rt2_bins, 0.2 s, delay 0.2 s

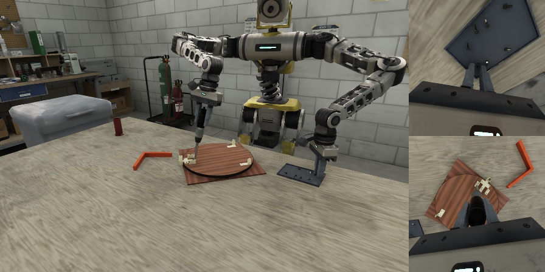R 524 -123 189, 19 -15 -97, -1 -99 15, 31. L 415 298 15, 0 0 -100, -88 -48 0, 13. Base. Camera 1280 328 481, -80 -47 -37, -49 87 -4

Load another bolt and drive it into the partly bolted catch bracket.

0 134 123 128 135 137 128 207 128 128 128 128 128 128 255 128 128 128
